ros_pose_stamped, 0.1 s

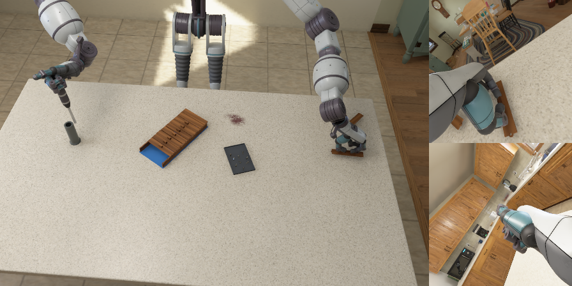R 699 -428 353, 92 40 0, 40 -92 0, 0, tips 71 123 96, 33 57 70, 7 45 70. L 610 712 15, 0 -1 -100, 0 -100 1, 5, tips 24 -38 133, 27 -73 135, 9 -54 91. Base. Camera 1721 210 1376, -63 -4 -77, -8 100 1
right_pose: {position: {x: 0.6986, y: -0.4281, z: 0.3533}, orientation: {x: -0.692, y: -0.144, z: -0.692, w: 0.143}}
right_gripper: {position: 0.0000}
right_thumb: {thumb_x: 0.0714, thumb_y: 0.1234, thumb_z: 0.0963}
right_index: {index_x: 0.0331, index_y: 0.0569, index_z: 0.0704}
right_middle: {middle_x: 0.0070, middle_y: 0.0450, middle_z: 0.0697}
left_pose: {position: {x: 0.6101, y: 0.7120, z: 0.0148}, orientation: {x: 1.000, y: -0.001, z: 0.000, w: 0.003}}
left_gripper: {position: 0.0051}
left_thumb: {thumb_x: 0.0241, thumb_y: -0.0381, thumb_z: 0.1328}
left_index: {index_x: 0.0269, index_y: -0.0730, index_z: 0.1351}
left_middle: {middle_x: 0.0090, middle_y: -0.0542, middle_z: 0.0909}
base: {forward: 0.0000, left: 0.0000, turn_left: 0.000}

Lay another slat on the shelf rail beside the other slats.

right_pose: {position: {x: 0.6981, y: -0.4282, z: 0.3540}, orientation: {x: -0.695, y: -0.145, z: -0.690, w: 0.143}}
right_thumb: {thumb_x: 0.0713, thumb_y: 0.1234, thumb_z: 0.0964}
right_index: {index_x: 0.0333, index_y: 0.0586, index_z: 0.0694}
right_middle: {middle_x: 0.0078, middle_y: 0.0478, middle_z: 0.0680}
left_pose: {position: {x: 0.6101, y: 0.7120, z: 0.0438}, orientation: {x: 1.000, y: -0.001, z: 0.000, w: 0.003}}
left_gripper: {position: 0.0000}
left_thumb: {thumb_x: 0.0251, thumb_y: -0.0441, thumb_z: 0.1308}
left_index: {index_x: 0.0279, index_y: -0.0670, index_z: 0.1331}
left_middle: {middle_x: 0.0090, middle_y: -0.0542, middle_z: 0.0869}
base: {forward: 0.0001, left: -0.0002, turn_left: 0.000}
